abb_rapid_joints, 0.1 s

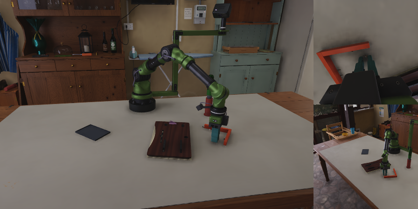R joints -26 55 11 67 -29 69 -35, 463 294 15, 1 0 -100, 81 -59 0, 15. Camera 1257 -93 507, -92 14 -36, 15 99 0
MoveAbsJ [-26.3,55.0,10.8,67.1,-29.1,68.9,-34.7], vmax, fine, tool0;
g_MoveTo 14.6;

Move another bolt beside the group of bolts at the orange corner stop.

MoveAbsJ [-26.5,54.1,10.8,66.4,-29.4,70.7,-35.4], vmax, fine, tool0;
